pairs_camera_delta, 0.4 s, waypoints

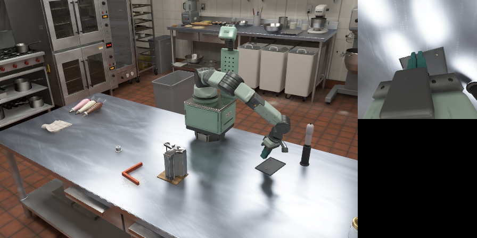R 457 196 1638, -24 76 61, 81 -18 55, 6. Camera 947, -4 -90 -43

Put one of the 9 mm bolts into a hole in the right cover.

position x=-37 y=-8 z=-11 rotation rx=-7.7 ry=+13.6 rz=+20.1 grip=-6
